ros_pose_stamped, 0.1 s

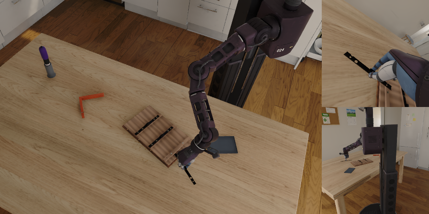R 354 -608 71, 0 0 -100, 8 -100 0, 0, tips 13 31 105, 13 48 106, 5 37 59, -8 34 52, -18 34 47. Base. Camera 796 -994 1208, -54 29 -79, 41 91 6
pose: {position: {x: 0.3544, y: -0.6078, z: 0.0708}, orientation: {x: -0.999, y: -0.041, z: -0.002, w: 0.001}}
gripper: {position: 0.0000}
thumb: {thumb_x: 0.0130, thumb_y: 0.0314, thumb_z: 0.1053}
index: {index_x: 0.0135, index_y: 0.0481, index_z: 0.1060}
middle: {middle_x: 0.0053, middle_y: 0.0366, middle_z: 0.0590}
ring: {ring_x: -0.0080, ring_y: 0.0341, ring_z: 0.0521}
little: {little_x: -0.0182, little_y: 0.0335, little_z: 0.0470}
base: {forward: 0.0000, left: 0.0000, turn_left: 0.000}

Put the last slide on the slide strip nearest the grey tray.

pose: {position: {x: 0.3546, y: -0.6061, z: 0.0722}, orientation: {x: -0.999, y: -0.041, z: -0.001, w: 0.000}}
thumb: {thumb_x: 0.0137, thumb_y: 0.0375, thumb_z: 0.1032}
index: {index_x: 0.0142, index_y: 0.0427, index_z: 0.1047}
middle: {middle_x: 0.0053, middle_y: 0.0366, middle_z: 0.0589}
ring: {ring_x: -0.0081, ring_y: 0.0342, ring_z: 0.0524}
little: {little_x: -0.0178, little_y: 0.0336, little_z: 0.0477}
base: {forward: -0.0086, left: -0.0177, turn_left: 0.013}
